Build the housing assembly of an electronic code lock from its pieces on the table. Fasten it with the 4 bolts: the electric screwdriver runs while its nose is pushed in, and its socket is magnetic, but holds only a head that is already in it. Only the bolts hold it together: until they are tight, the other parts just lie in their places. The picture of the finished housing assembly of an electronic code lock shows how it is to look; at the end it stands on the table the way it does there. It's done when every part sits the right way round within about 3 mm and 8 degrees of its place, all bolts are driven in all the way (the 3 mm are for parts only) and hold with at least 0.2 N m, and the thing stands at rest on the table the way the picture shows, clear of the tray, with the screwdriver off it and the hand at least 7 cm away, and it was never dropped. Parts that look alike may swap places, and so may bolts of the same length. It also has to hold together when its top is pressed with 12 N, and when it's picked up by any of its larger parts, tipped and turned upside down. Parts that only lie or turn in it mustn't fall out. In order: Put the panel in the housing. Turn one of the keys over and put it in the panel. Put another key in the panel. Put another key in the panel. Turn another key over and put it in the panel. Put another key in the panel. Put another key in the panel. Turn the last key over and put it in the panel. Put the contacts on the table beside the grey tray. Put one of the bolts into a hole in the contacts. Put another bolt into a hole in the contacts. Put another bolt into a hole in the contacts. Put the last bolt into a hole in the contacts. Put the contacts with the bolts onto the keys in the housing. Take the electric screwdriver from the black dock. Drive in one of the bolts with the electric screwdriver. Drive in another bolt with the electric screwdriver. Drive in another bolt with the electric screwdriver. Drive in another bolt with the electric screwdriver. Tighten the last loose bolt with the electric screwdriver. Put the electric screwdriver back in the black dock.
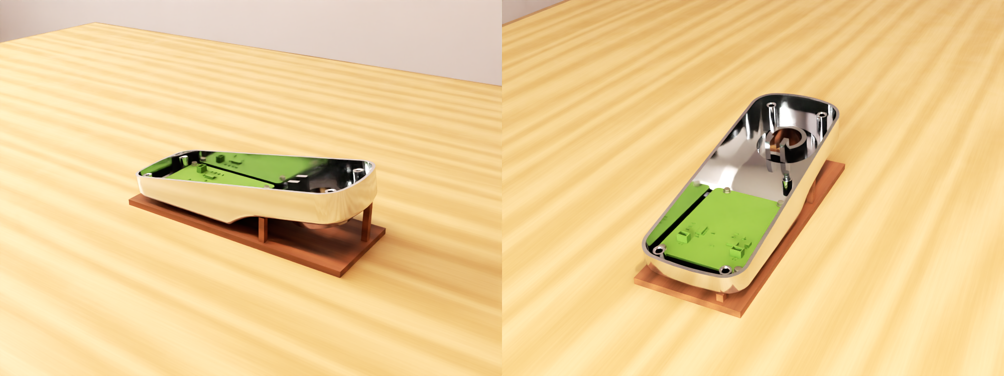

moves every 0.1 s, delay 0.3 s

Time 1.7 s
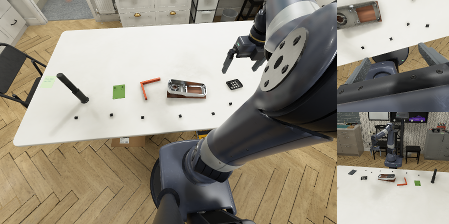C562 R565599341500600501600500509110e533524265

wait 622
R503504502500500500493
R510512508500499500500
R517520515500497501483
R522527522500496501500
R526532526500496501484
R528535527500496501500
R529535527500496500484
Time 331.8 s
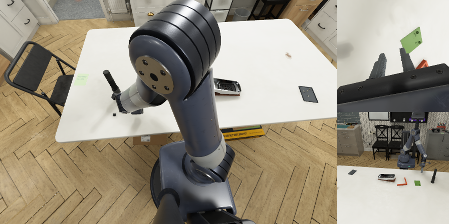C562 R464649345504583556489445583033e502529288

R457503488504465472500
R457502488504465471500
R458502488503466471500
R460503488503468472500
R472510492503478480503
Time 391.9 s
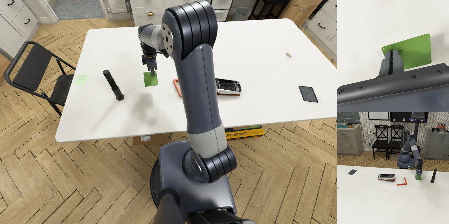C562 R479641387498600504515504401005e511541319

hold
hold
hold
B500498500
B500492500
B500482500
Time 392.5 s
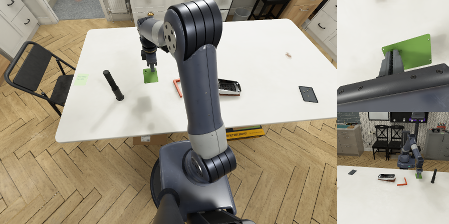C562 R479636388499600504515504401005e512539317

B500470500
B499460500
B499451500
B500445500
B500439500
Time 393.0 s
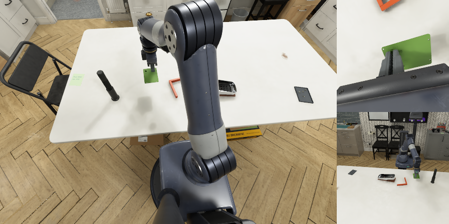C561 R479632391499600503516504401005e510536321

B499437499
B499433499
R501499499 B499434500
B499438500
B499442500
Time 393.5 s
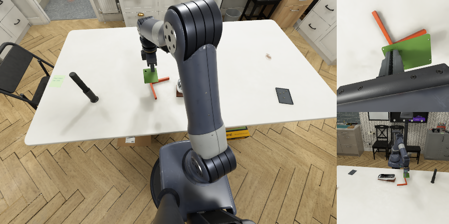C562 R483637386499600503515504401005e512541315

B500449500
B500456500
B500464500
B500475500
B500487500
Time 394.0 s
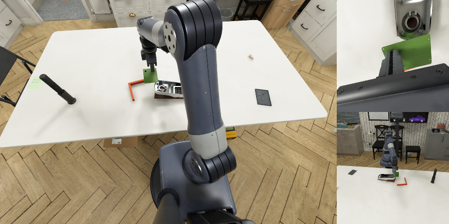C563 R480637386498600504516504401005e511541316

hold
hold
hold
hold
hold
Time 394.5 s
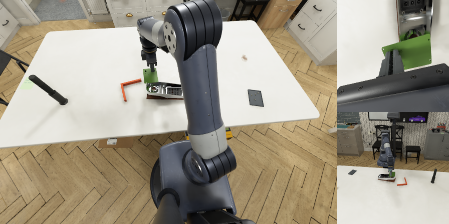C562 R478637388499600504515504401005e511540317

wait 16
R510500499
R522501500500501500500
R534502501500502500500
R542504501499503500500
R548504501499503500500
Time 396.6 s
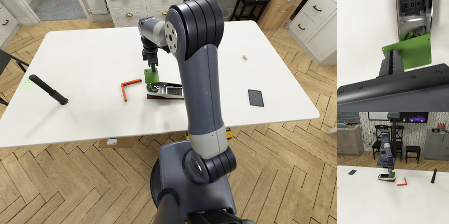C562 R481637388499600504515504401005e512540317

R552505501499503500500
R552505501499503500500
R551504502500503500500
R550504503500503499500
R552505502499503499500
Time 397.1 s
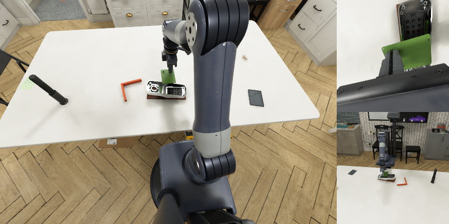C562 R506640388498600502509502400005e522538317

R550505501499503500500
R550504500500503500500
R551504501500503499500
R551504502499503499500
R550505503
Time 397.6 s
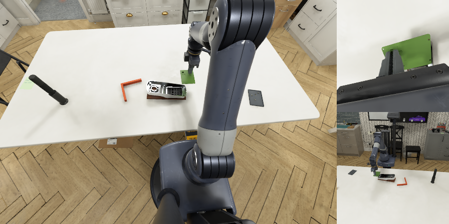C562 R533643390498600501504501400005e533538319

R548505502500502500500
R548504502500503500500
R549505502499503499500
R550505503499503499500
R549505503500503500500
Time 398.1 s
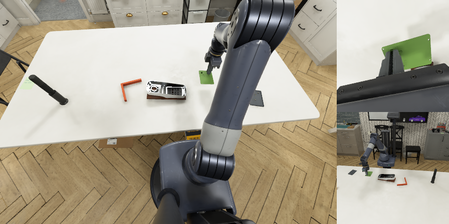C562 R561645391499600500499500400005e545540322

R549505501500503500500
R550506501499503499500
R551507501499503499500
R551506502500503499500
R550505502500503499500
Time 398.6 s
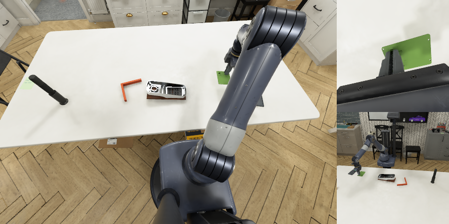C562 R588649392499600499493499400005e558547326

R548504502500503500500
R548505501500503500500
R550506500499503499500
R548506501499503499500
R545506501500503499500
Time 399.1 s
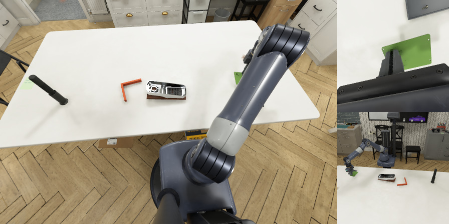C562 R616652394499600498487498401005e573559329

R536508500
R523510500500501500500
R511507500
R504503499
hold
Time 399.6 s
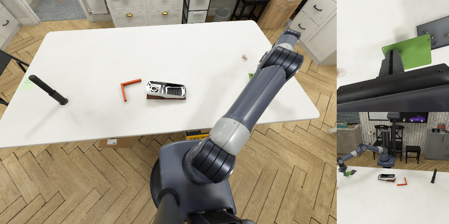C562 R639656394500600497483497402005e587577332

hold
hold
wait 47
R499505499
R498511498
R497515498499500499500
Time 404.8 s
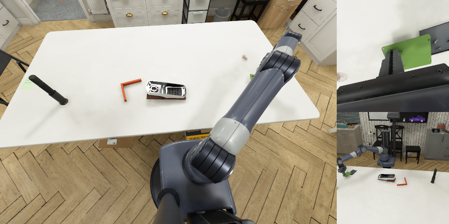C562 R641658394500600497483497402005e589581333

R497515498
R497512498
R499506498
R499502499
hold
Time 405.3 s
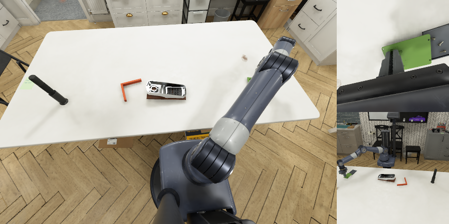C562 R640665393500600495482496402005e589583333

hold
R500499499
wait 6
R499499500500500500514
R499499500500500500508
hold
hold
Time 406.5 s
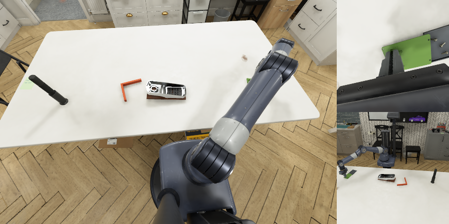C562 R640666393500600496483496402005e589583333

R500497499
R500490499
R500481499
R500476499
R500477499
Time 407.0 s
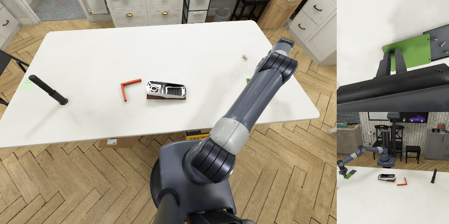C562 R640666393500600495483496402013e589583334

R500486500
hold
hold
R499499499
hold
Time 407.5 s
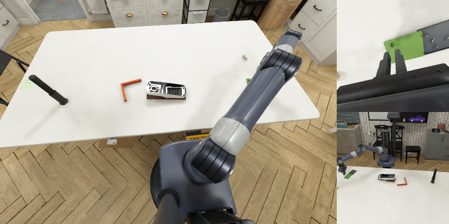C562 R641656394500600496483496402013e588579332

hold
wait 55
R500499498501502499504
R499499495505510497500
R499498491511519495503
R498497487517528493500
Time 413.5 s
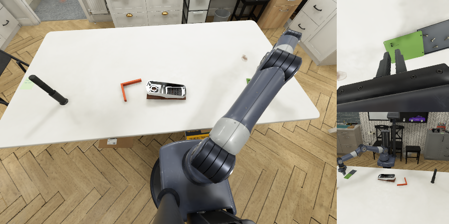C562 R640656393500600496483496402013e588579332

R497497484521535493500
R496497483523537496500
R497498482525537499504
R496498483527536501500
R496498485527532503500
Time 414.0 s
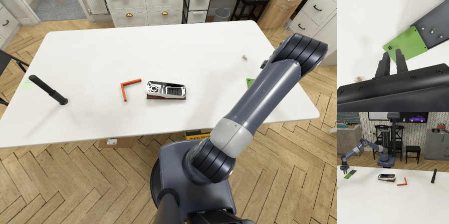C562 R640656389512598517445521419016e583560323

R497498489522524504500
R499499491517518504500
R499499493514514503500
R498498494511511503505
R499498495510509503500
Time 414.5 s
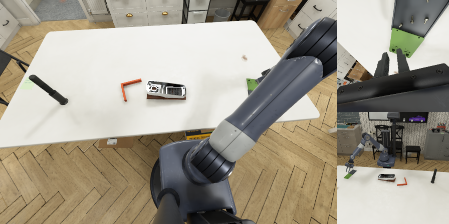C562 R638655380530583547411542481020e579546311

R499498497509507502500
R499498497509507502500
R499497496509507503500
R500497495511508504500
R500498494514510505503
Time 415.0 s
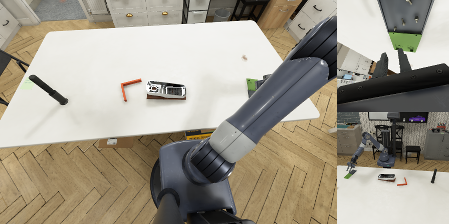C562 R638655377536574557408538509025e579544308

R499499492519514508500
R499499488526518511500
R500503487526516511500
R500513490518511508500
R499515496509505504500
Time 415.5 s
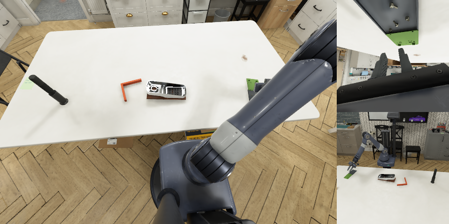C562 R637654373541563566409523534028e580545307

R499508499503502501503
hold
R499499500500500500495
hold
hold
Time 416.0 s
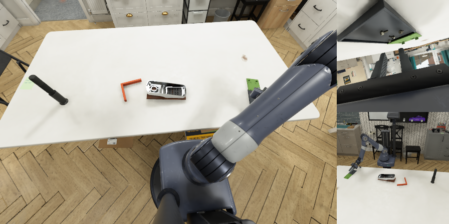C562 R637659369547548574415500553031e587551309

hold
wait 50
R500500500500500500497
R502507502500498500496
R503515503501497500500
R503516503501497500497
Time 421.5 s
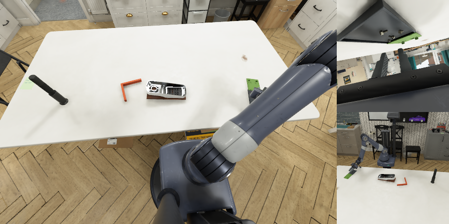C562 R637659370547548574415500553026e587551309

R501512503
R500505502500500500497
hold
R499502501500500501497
hold
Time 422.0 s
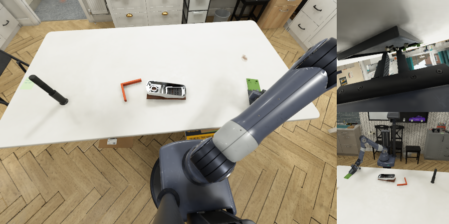C562 R638665371544547576413500550017e591557311

R498501501499499500497
hold
R498502501500500501497
hold
R499499499500500500497
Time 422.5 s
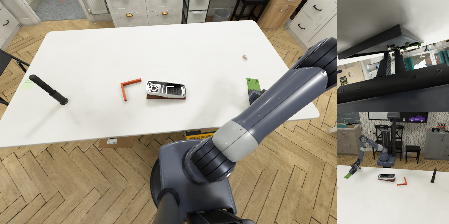C562 R638665371544548576413501550011e591557311

hold
hold
R500499500
hold
hold
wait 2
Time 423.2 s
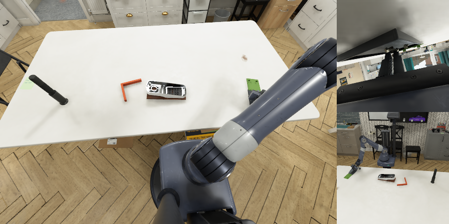C562 R638666371544548576413500550006e591557311

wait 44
R500498500
R499490499
R498483501496498499500
R495484511484491496500
R493489518475485494500
R494493515477487494500
R496496510483490496500
